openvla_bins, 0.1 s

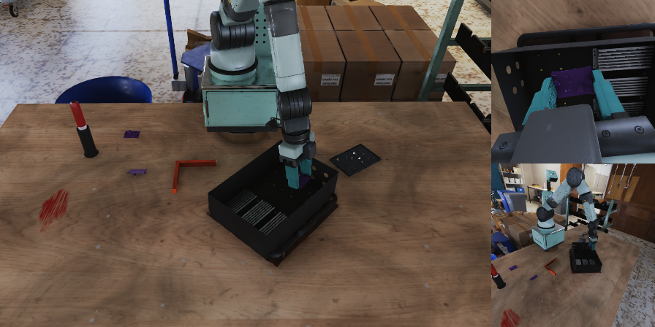R 144 35 1056, 15 80 58, -60 54 -59, 52. Camera 897, 0 -74 -67

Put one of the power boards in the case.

135 128 137 128 131 131 133
